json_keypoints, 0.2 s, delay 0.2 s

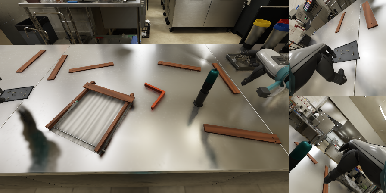R 587 -379 222, 64 -1 -77, 77 0 64, 72, tips 15 -12 123, 15 105 124, 6 44 75. L 581 675 57, 0 0 -100, -73 -68 0, 30, tips 16 -16 107, 16 -78 108, 6 -44 74. Base. Head 0 48. Camera 191 1 496, 67 0 -74, 0 -100 0
{"right": {"points": [509.7, -378.5, 313.6, 551.3, -379.1, 192.0, 621.9, -379.3, 251.1], "thumb": [15.1, -12.4, 122.9], "index": [14.9, 105.4, 123.7], "middle": [5.9, 43.7, 74.5]}, "left": {"points": [580.6, 675.6, 176.9, 562.8, 658.4, 56.9, 599.4, 692.6, 57.0], "thumb": [16.3, -15.7, 107.3], "index": [16.0, -77.7, 107.8], "middle": [6.0, -43.9, 74.2]}, "base": [0.0, 0.0, 0.000], "head": [-0.001, 0.839]}

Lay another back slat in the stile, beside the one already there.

{"right": {"points": [510.1, -379.7, 313.0, 551.8, -380.1, 191.4, 622.3, -380.4, 250.2], "thumb": [15.2, -12.0, 123.5], "index": [14.8, 105.5, 124.1], "middle": [5.9, 43.7, 74.4]}, "left": {"points": [581.2, 674.3, 177.3, 563.1, 657.1, 57.3, 600.0, 691.6, 57.4], "index": [15.7, -77.4, 107.8], "middle": [6.0, -43.9, 74.3]}, "base": [8.3, -12.8, -0.148]}
